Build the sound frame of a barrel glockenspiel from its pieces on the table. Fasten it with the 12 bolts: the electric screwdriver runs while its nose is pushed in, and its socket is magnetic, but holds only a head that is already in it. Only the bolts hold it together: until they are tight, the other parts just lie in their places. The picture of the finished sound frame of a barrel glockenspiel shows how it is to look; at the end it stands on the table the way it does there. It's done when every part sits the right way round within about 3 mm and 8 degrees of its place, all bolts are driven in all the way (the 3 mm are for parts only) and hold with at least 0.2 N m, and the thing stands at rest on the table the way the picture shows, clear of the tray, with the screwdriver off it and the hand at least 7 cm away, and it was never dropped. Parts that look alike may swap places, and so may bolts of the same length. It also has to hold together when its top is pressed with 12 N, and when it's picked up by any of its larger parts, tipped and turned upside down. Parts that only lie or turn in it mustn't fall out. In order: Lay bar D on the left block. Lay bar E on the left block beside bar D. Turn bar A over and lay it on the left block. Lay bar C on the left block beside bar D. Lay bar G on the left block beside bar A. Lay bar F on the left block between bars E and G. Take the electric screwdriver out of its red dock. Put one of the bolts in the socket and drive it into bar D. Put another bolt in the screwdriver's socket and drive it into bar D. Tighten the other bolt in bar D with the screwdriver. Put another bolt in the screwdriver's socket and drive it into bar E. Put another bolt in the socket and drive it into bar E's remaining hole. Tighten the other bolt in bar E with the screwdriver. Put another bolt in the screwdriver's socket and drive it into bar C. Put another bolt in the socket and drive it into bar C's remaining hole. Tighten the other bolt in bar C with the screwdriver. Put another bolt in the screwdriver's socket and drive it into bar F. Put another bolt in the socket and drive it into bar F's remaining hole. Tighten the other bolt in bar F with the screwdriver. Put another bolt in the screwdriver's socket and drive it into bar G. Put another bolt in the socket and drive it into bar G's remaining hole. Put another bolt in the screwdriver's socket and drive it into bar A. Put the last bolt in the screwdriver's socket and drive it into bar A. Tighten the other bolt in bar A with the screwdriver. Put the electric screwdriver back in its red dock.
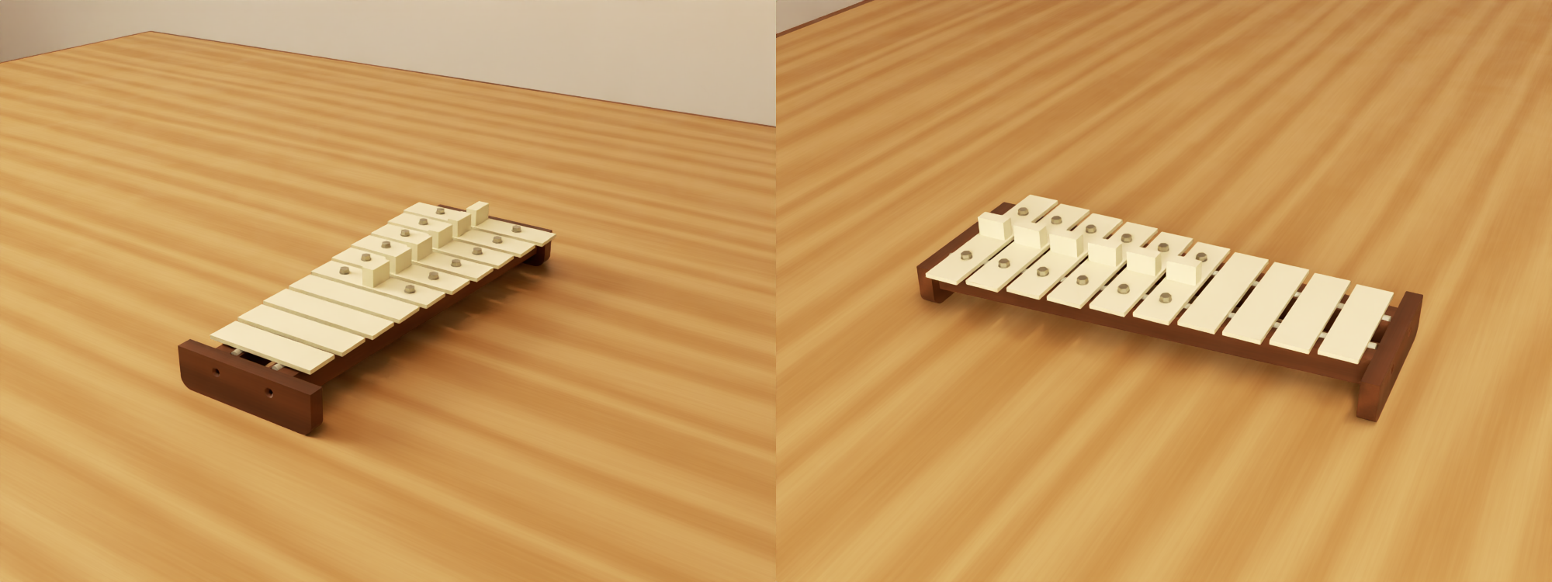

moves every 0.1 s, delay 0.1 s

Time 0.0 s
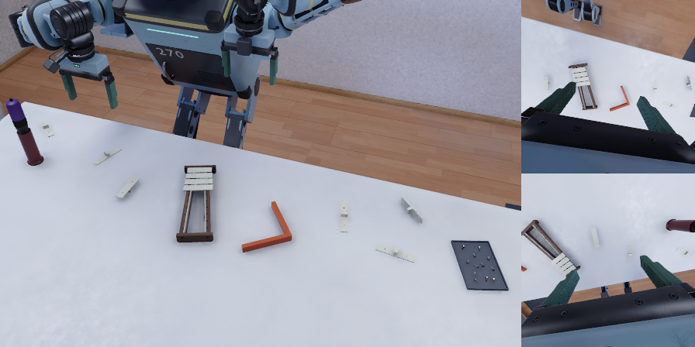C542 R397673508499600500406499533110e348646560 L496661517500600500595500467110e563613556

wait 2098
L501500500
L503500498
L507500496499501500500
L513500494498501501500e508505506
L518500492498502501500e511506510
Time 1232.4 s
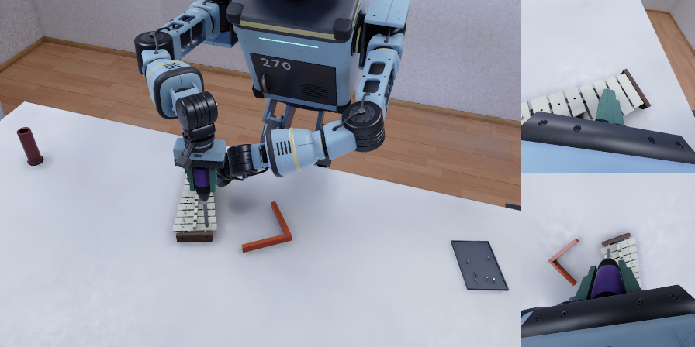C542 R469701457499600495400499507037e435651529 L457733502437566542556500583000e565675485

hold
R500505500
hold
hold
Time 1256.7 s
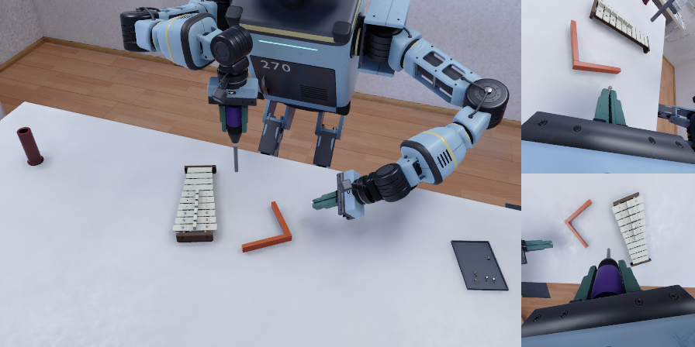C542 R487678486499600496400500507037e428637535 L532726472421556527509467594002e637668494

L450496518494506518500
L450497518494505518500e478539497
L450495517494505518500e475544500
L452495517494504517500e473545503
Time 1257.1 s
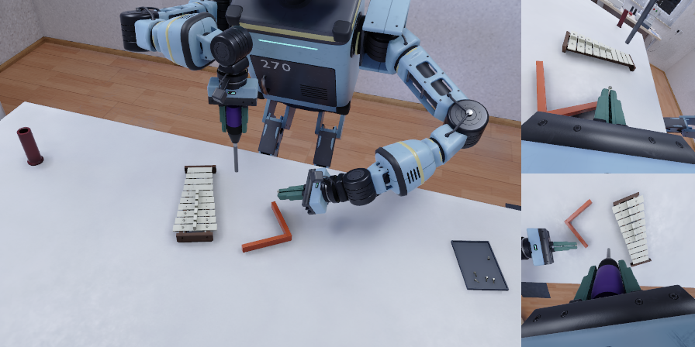C542 R487679486499600496400500507037e428637535 L510724479412535531525481595002e626683492

L455495516494503517500
L459496515495502516500
L466496512495501513500
L474497509496501509500
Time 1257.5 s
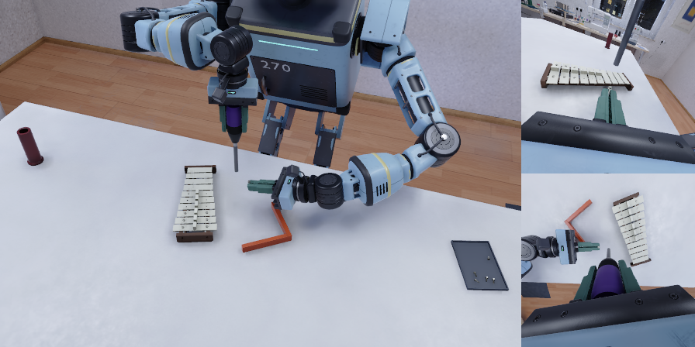C542 R487678486499600496400500507037e428637535 L492722485407517532532496595002e614699494

L483498506498501506500
L491498504499500504500
L497500502
hold
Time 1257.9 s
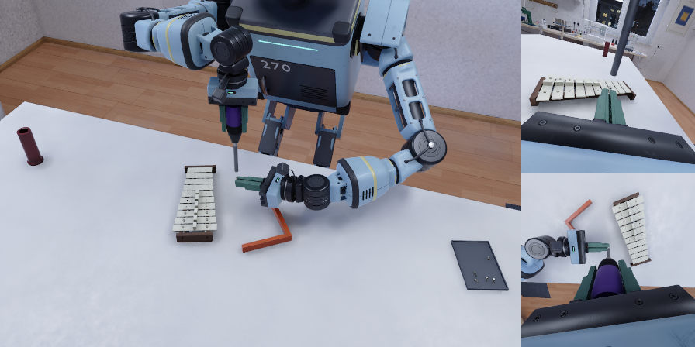C542 R487678486499600496400500507037e428637535 L487721487406512532532500595002e610703496

L500500500
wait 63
R500503501
R500507501
R500510500
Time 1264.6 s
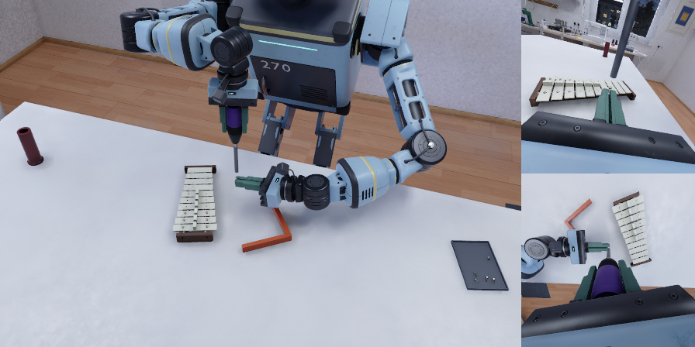C542 R487680486499600496400500507037e427638535 L487721487406512532532500595002e610703496

R500511500
R500509500
R500506500
R500504500
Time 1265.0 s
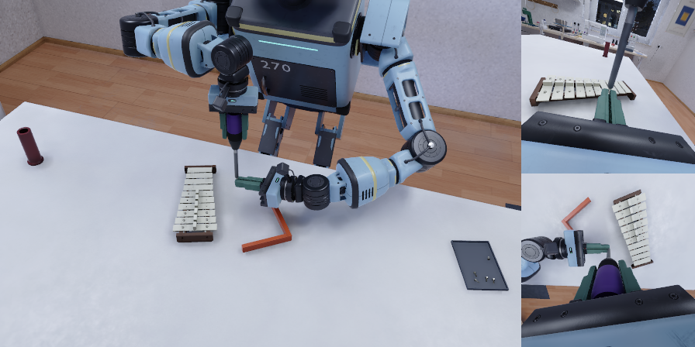C542 R487684486499600496400500507037e427640535 L487722487406513532532500595002e610703496

R500505500
R500506500
R500507500
R500506500
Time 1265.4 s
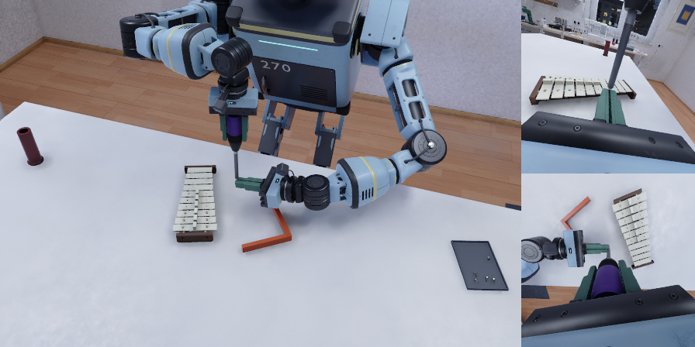C542 R487686486500600496400500507037e427641535 L487722487406513532532499595002e610703496

R500504500
R500501500
R500496501
R500496501
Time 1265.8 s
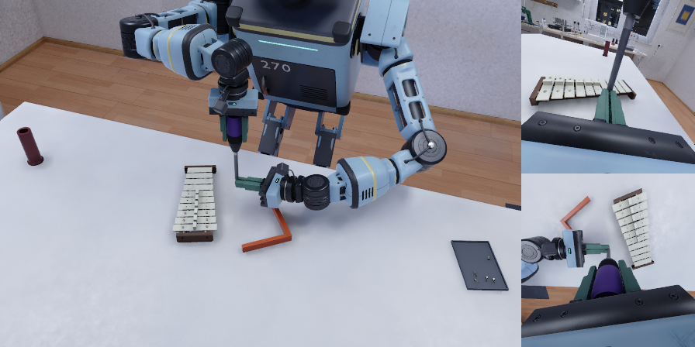C542 R487685486499600496400500507037e427641535 L487722487406513532532500595002e610703496

hold
hold
hold
hold
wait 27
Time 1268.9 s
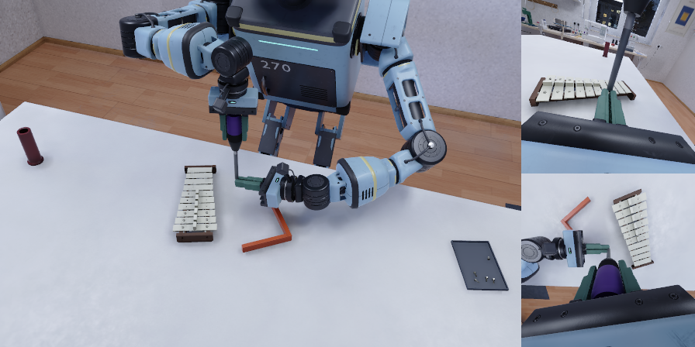C542 R487685486499600495400500507037e427641535 L487721487406512532532500595002e610703496

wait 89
L500500500500500500515
hold
hold
hold
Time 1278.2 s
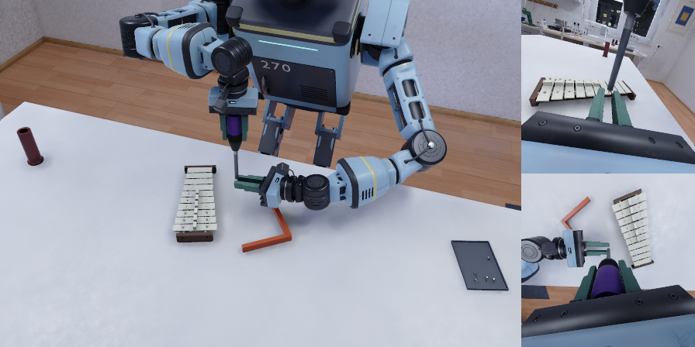C542 R487685486499600496400500507037e427641535 L487721487406512532532500595017e610703496

L501500500
L504500499
L507500496e504502504
R496498501 L502501490499500498500e498502501
R491498502 L493503485498500496500
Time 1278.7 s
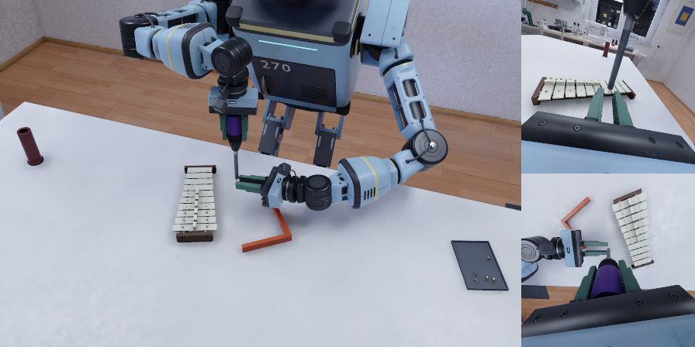C542 R487685486499600496400500507037e426641535 L488721485406513532532500595017e610703496

R484499500 L479502479498500493500
R479501495 L470502473497500491500
R473507487 L466503470497500491500
R469510481 L465504469497500490483
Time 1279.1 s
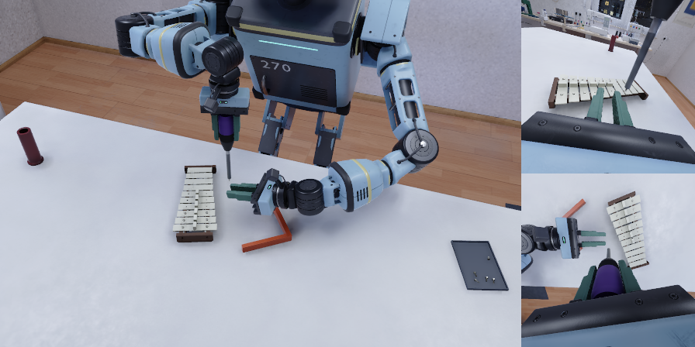C542 R479686485500600496400500507037e422643538 L479723475408524532532500595017e596698490

R470511480 L465503470496500490500
R475511483 L467502473496500491500
R485514490 L474503478497499493500
R494515496 L480504481498499494500
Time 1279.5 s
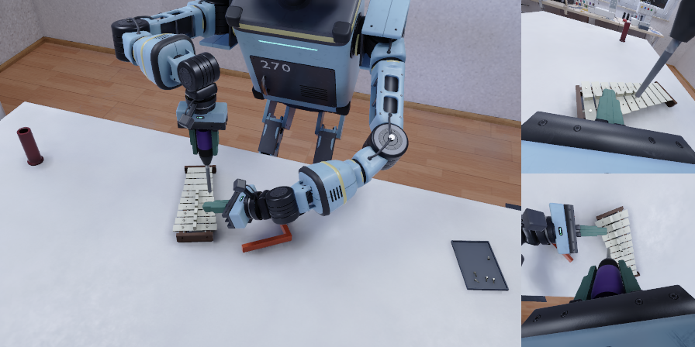C542 R467691477500600496400500507037e420647539 L464724462412537531533500594000e574690487

R499512499 L489508488499499496500
R500508500 L494511495499500498500
R500504500 L498513499
R500502500e500497500 L500510500
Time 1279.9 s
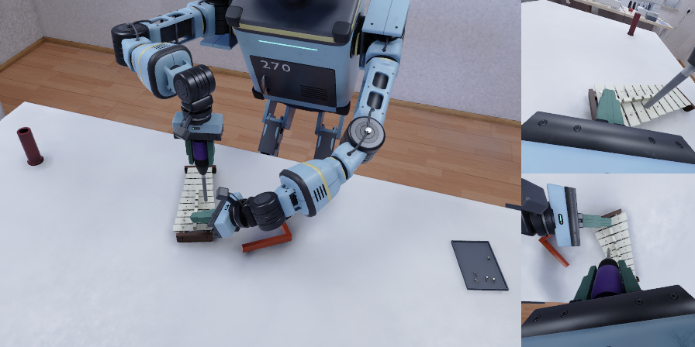C542 R467697476499600496400500507037e419649539 L460728458414542530533499594000e565689489

R500502500 L501508500e498500501
L501506499
R500500500 L500505500
L500505501
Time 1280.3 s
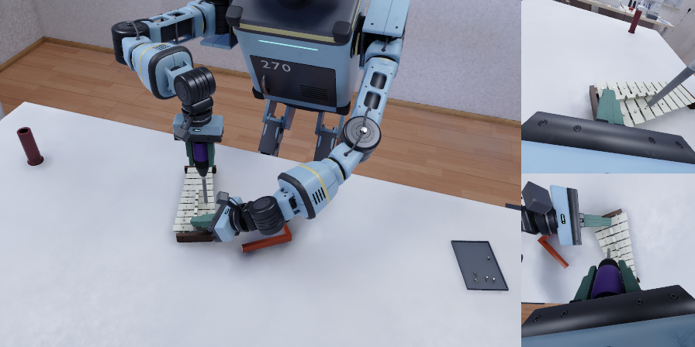C542 R467697476499600495400500507037e419648539 L459730458414541530533500595000e564689490

R500499500
hold
hold
hold
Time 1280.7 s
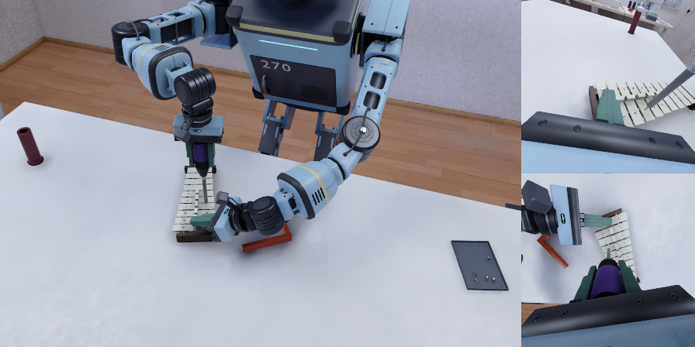C542 R467698476499600496400500507037e419648539 L459730458414541530533500595000e564689490

hold
hold
hold
hold
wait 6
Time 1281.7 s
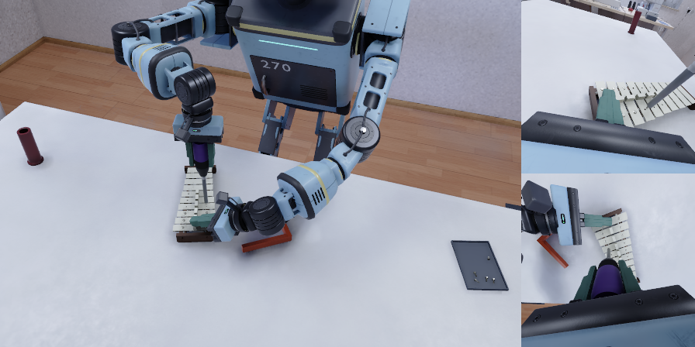C542 R467698476499600496400500507037e419648539 L459730458414541530533500595000e564689490

hold
hold
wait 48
R500501500 L501506500
R501503500
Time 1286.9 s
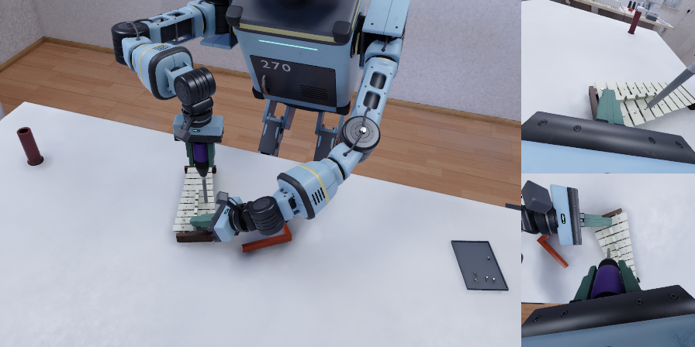C542 R467698476499600496400500507037e419648539 L459730458414541530533500595000e564689490

R500503499
R500502499
R500502499
hold
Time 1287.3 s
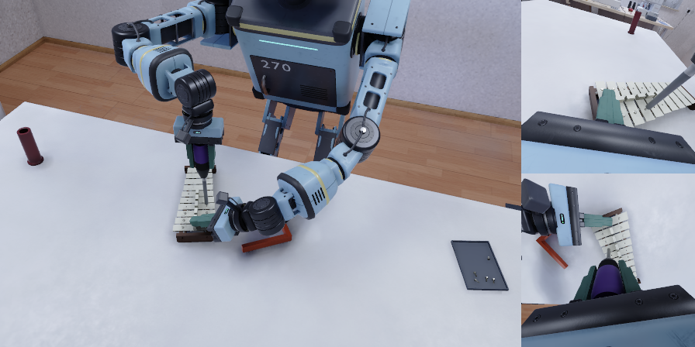C542 R467699476499600496400500507037e419649539 L459730458414541530533500595000e564689490

hold
hold
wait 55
R499501500
R499503499
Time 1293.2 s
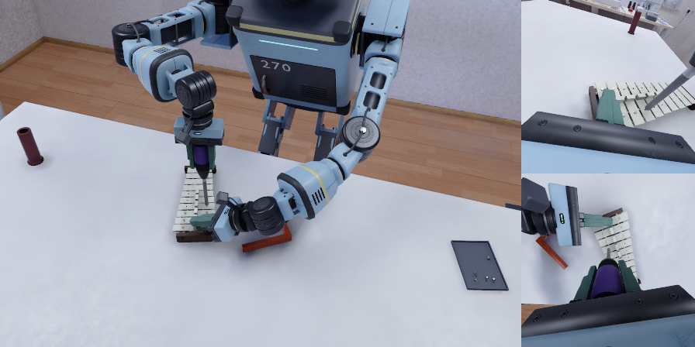C542 R467700476499600496400500507037e419649539 L459730458414541530533500595000e564689490

hold
R500501500
hold
hold
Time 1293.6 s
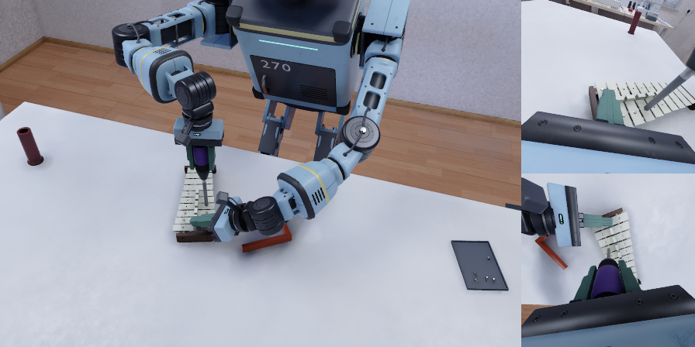C542 R467700476499600495400500507037e419649539 L459730458414541530533500595000e564689490

hold
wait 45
R500502499
R500504499
R500506500
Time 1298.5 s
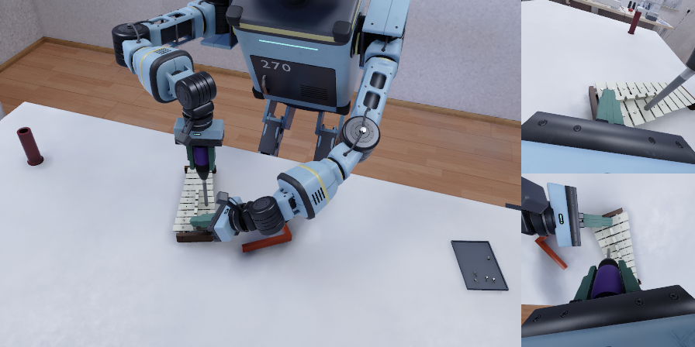C542 R467700476499600496400500507037e419649539 L459730458414541530533500595000e564689490

R500506500
hold
hold
hold
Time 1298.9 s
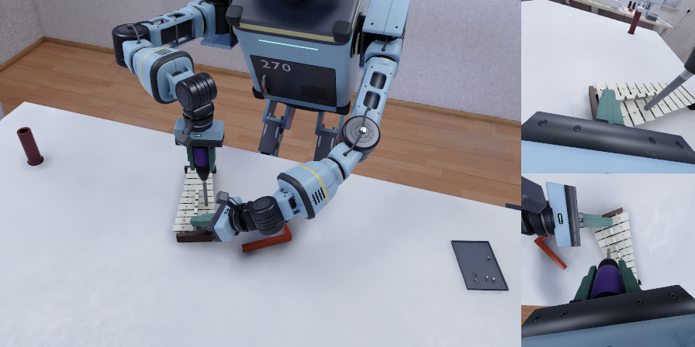C542 R467701476499600495400499507037e419649539 L459730458414541530533500595000e564689490

hold
hold
hold
hold
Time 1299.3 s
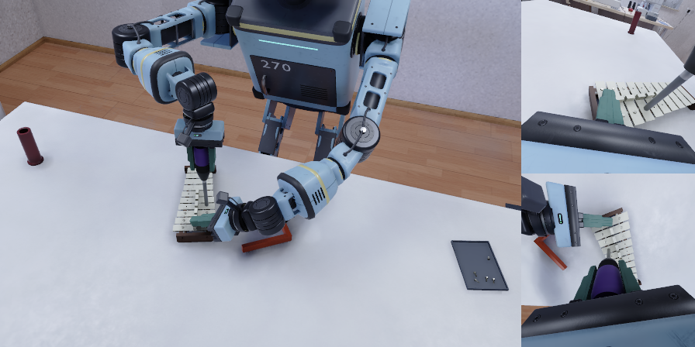C542 R467701476499600495400499507037e419650539 L459730458414541530533500595000e564689490

hold
hold
hold
hold
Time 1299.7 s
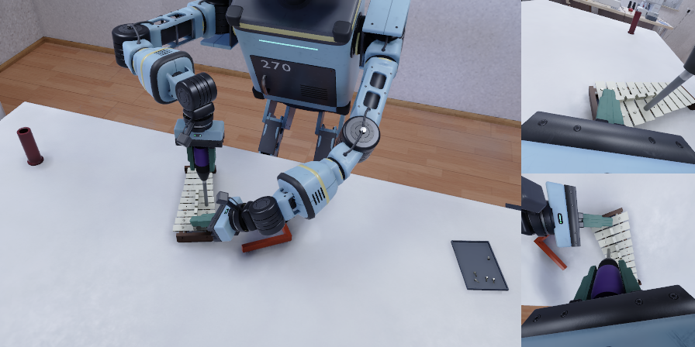C542 R467701476499600495400499507037e419650539 L459730458414541530533500595000e564689490

hold
hold
hold
hold
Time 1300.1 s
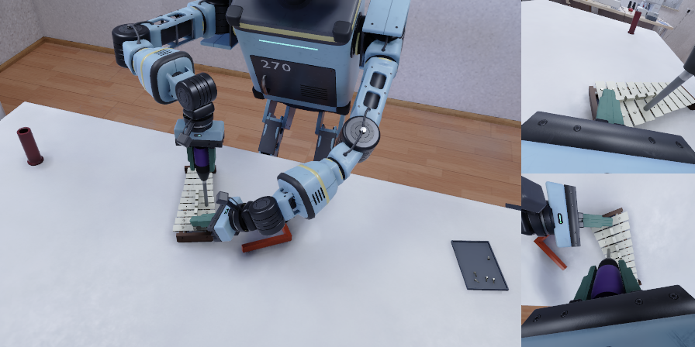C542 R467701476499600495400499507037e419650539 L459730458414541530533500595000e564689490

hold
hold
hold
hold
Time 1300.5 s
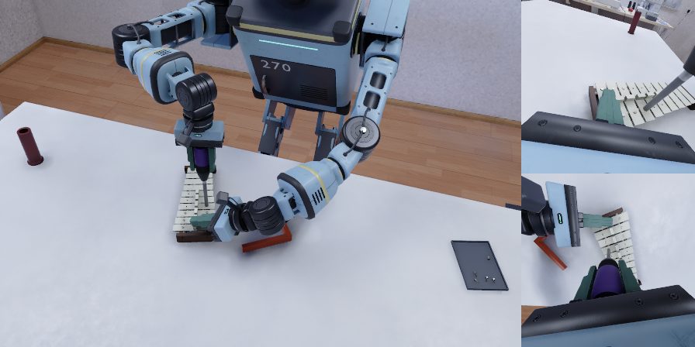C542 R467701476499600495400499507037e419650539 L459730458414541530533500595000e564689490

hold
hold
hold
hold
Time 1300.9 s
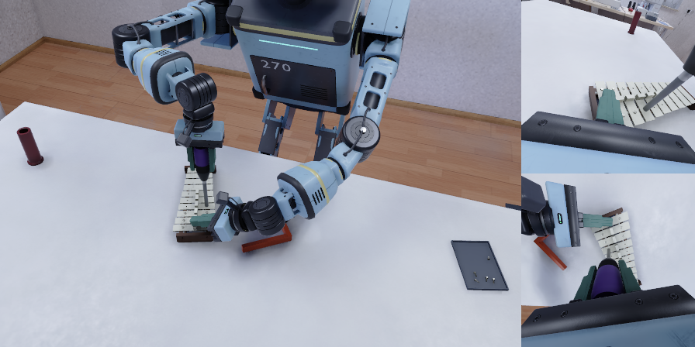C542 R467701476499600495400499507037e419650539 L459730458414541530533500595000e564689490

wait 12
R499499499
R499495500
R500489500
R501482500
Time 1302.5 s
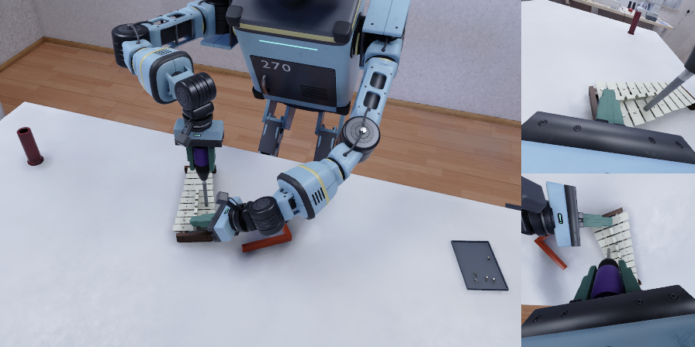C542 R467699476499600496400500507037e419649539 L459730458414541530533500595000e564689490

R507481503
R515482507
R521480510 L501501500
R525478512 L502496500499500499514
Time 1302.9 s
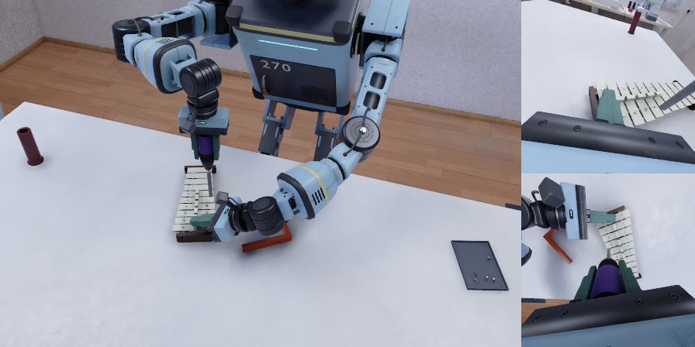C542 R472691479499600495400500507037e421645538 L459730458414541530533500595000e564689490

R527476512 L505486499499500499510
R526477512 L510479498498500498500
R522480511 L525485495495502496500
R518484508 L540495492491504495500
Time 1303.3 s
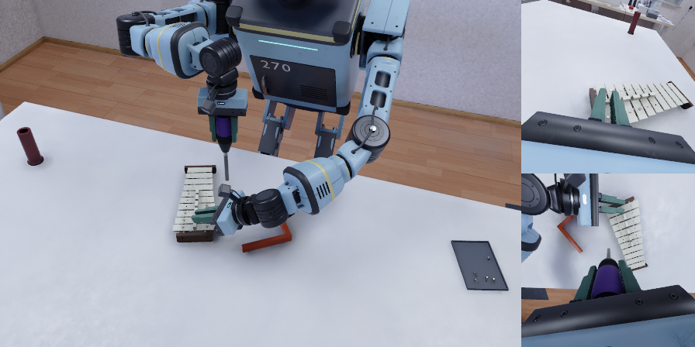C542 R483682484499600495400500507037e425639536 L465723457416546529534503594010e573685486

R513489506 L549502489490504494500
R508493504 L551503489490505494500e541487492
L551504490490506493500
R501498500 L550504490490506493500
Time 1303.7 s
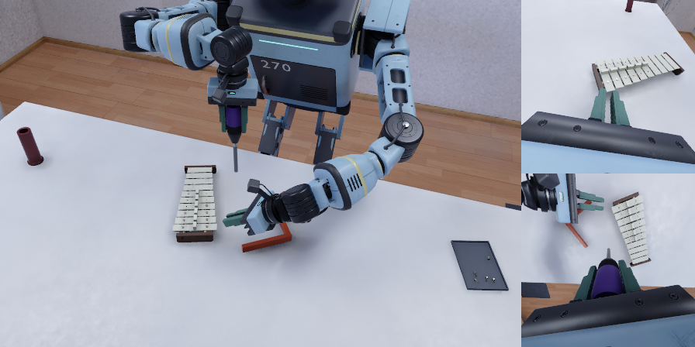C542 R487678486499600495400500507037e427637535 L487724453423558526541514590010e592680482

L551504490490505493500
L552503489491506493500e534487500
L551503489491506493500
L551503489491507493500
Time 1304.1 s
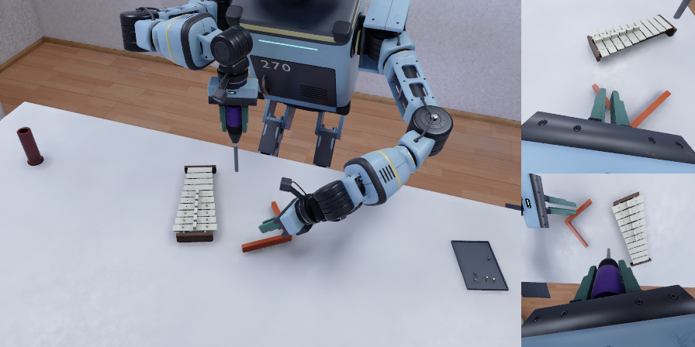C542 R487678486499600496400500507037e428637535 L510726448432569523550522584010e607675483

L551503489491507493500
L551504489492507492500e526488505
L551504490492507492500
L551504490492507492500
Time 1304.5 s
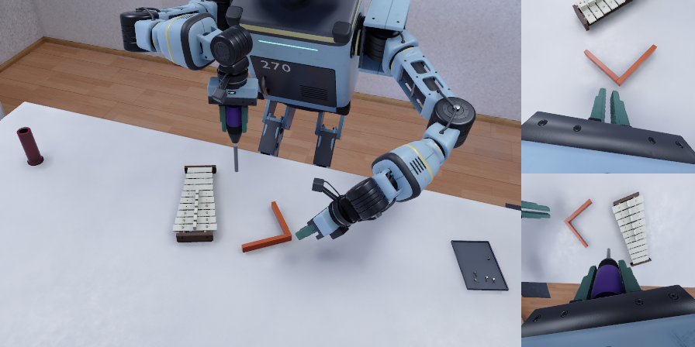C542 R487678486499600496400500507037e428638535 L533728444443580520561526575010e620671486

L551503490492507492500
L551503489492508492500
L550502489493508492500e518490508
L551502489493508492500
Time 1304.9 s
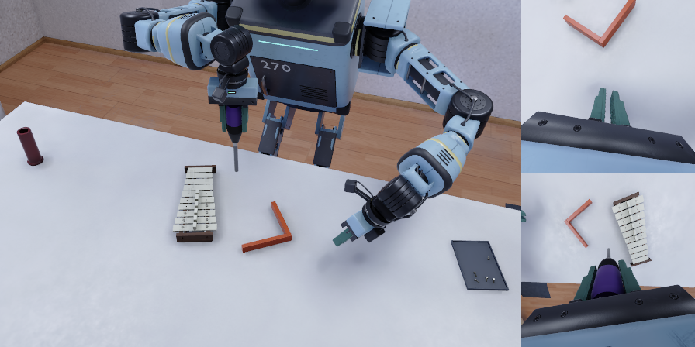C542 R487678486499600496400500507037e428637535 L556729439455588516572526564010e629667489

L552502489493508492500
L552503489494508492500
L551502488494508492500
L551502489494508492500e512492507
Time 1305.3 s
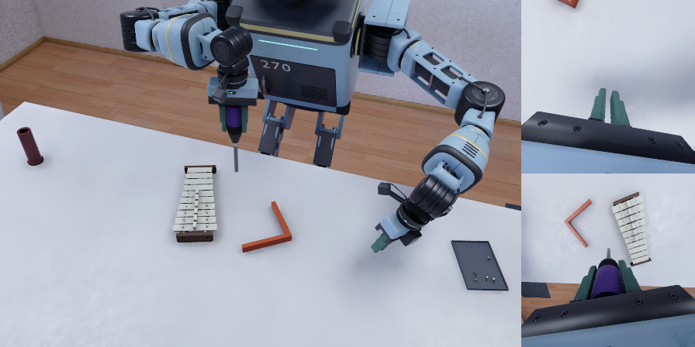C542 R487678486499600496400500507037e428637535 L579730435467594512583523552010e636665494

L552503489494509491500
L553503489494509491500
L552503490495509491500
L552501489495508491500
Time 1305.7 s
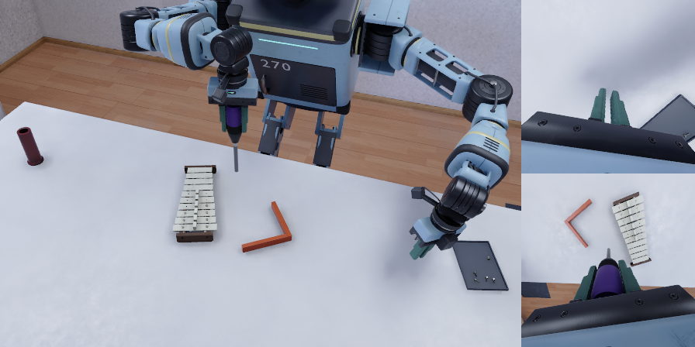C542 R487678486499600496400500507037e428637535 L602731430481598507591515538010e641663497

L551501489495508491500
L552502489496509491500
L547502489497508492500e503496501
L541503490497507492500
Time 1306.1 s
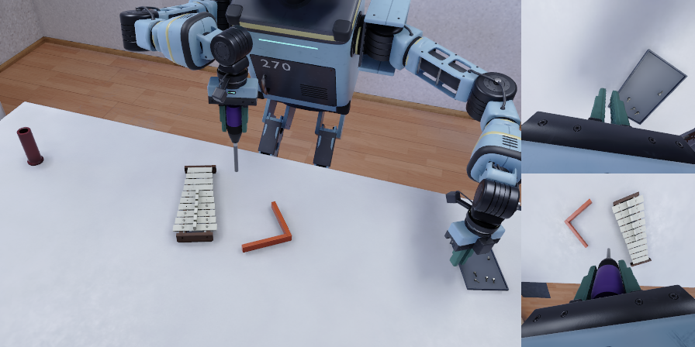C542 R487678486499600495400500507037e428638535 L624732426494600503597505525010e643662498

L528508494497505495500
L515514497498502497500
L506516499
L501512499
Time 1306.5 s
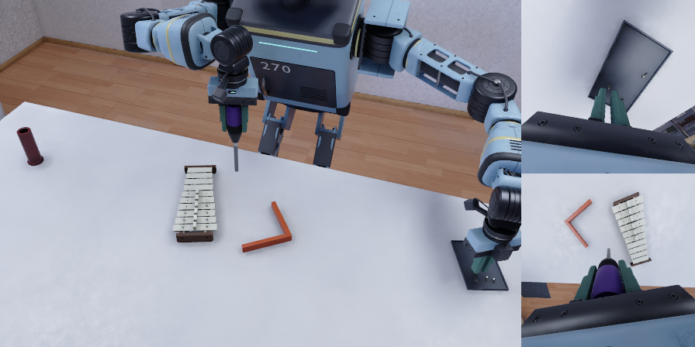C542 R487678486499600495400500507037e428638535 L633737424500600500598500521010e643664498

L500507500500500500500
hold
R500499501
hold
